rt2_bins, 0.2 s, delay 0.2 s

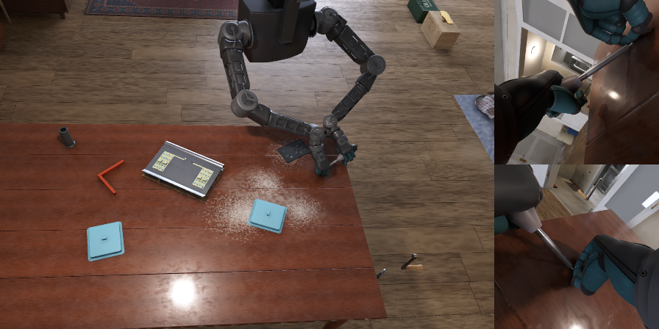R 599 30 -5, 1 0 -100, 100 7 1, 0, tips 17 41 106, 20 50 107, 7 45 63, -10 43 55. L 610 189 22, 57 37 -73, -82 26 -51, 0, tips 36 -63 103, 20 -35 71, 6 -34 71, -9 -31 65. Base. Camera 1379 -783 1419, -53 28 -80, 37 93 8

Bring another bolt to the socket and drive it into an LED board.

0 128 128 128 128 128 128 255 128 128 128 128 128 128 128 128 128 128 128 128 128 127 129 128 128 128 255 128 128 128 128 128 128 128 128 128 128 128 128 128 128 128
